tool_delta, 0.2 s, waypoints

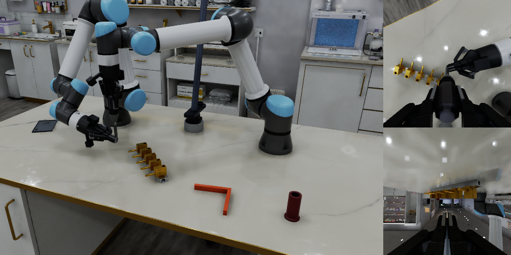R -326 579 1232, 89 31 -34, 36 0 93, 3. L -306 417 1223, 0 100 0, -73 0 68, 34. Camera 674, 0 39 92, 100 -1 0

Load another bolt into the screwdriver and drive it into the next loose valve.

R500500500500500500514 L500500500500500500466
